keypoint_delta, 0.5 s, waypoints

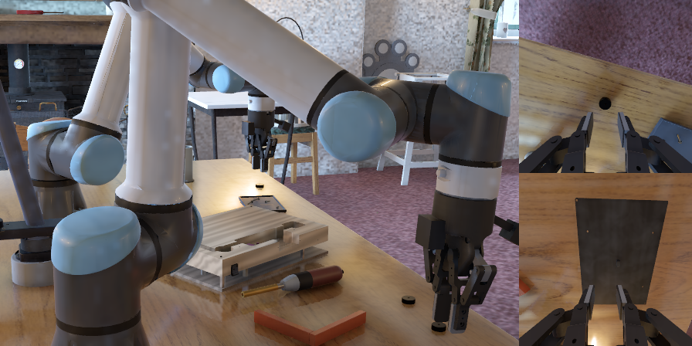R 248 380 914, -6 100 -4, 31 -2 -95, 31. L 9 453 2127, -1 100 -1, 56 0 -83, 35. Camera 525, 0 22 98, 100 -2 0

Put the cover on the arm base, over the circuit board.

R500524458517499509515501509 L500500500501500499501500499
